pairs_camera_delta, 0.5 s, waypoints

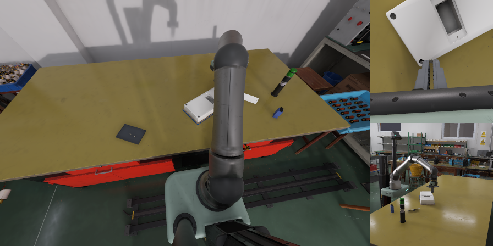R 204 -279 798, -7 63 77, -96 16 -22, 6. Base. Camera 643, 0 -55 -83

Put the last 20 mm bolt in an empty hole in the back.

position x=+13 y=+2 z=+49 rotation rx=-3.8 ry=+9.5 rz=+1.3 grip=-6
